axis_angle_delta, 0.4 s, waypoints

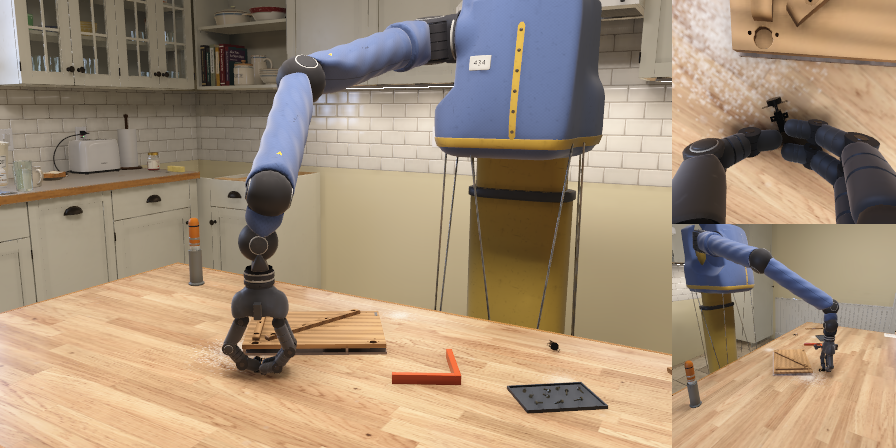R 958 -199 7, 0 0 -100, -55 84 0, 0, tips 0 -14 159, 15 10 161, -15 8 159. Base. Camera 1841 538 523, -83 -53 -19, -54 84 0

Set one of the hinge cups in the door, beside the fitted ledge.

position: 0.0 -0.1 0.1; thumb: 0.0 0.3 -0.2; index: 0.0 -0.5 -0.3; middle: 0.0 0.0 0.0
base: 0.0 0.0 0.0
